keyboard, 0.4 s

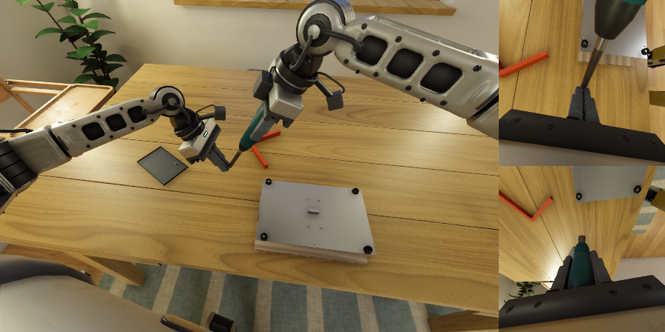R 15 288 344, -41 91 11, -3 11 -99, 31. L -66 435 366, 52 85 -14, -26 0 -97, 2. Base. Head 18 50. Camera 543, 0 77 64, 100 0 0

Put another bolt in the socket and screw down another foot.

R> a1 f1 w1 x10 L> f1 z15
